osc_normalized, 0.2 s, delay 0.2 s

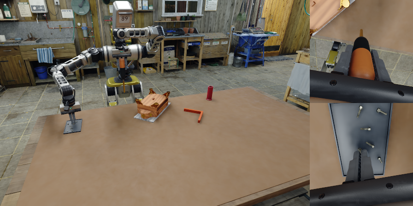R 490 -391 786, 1 0 -100, 17 -99 0, 2. L 402 -52 1076, 0 0 -100, 0 -100 0, 33. Base. Camera 1610 -195 1407, -86 25 -44, 29 96 0

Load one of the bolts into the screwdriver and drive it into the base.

[0.000, 0.000, 0.000, 0.000, 0.000, 0.000, 1.00, 0.000, -0.004, 0.004, 0.000, 0.000, 0.000, 0.99, 0.000, 0.000, 0.000]
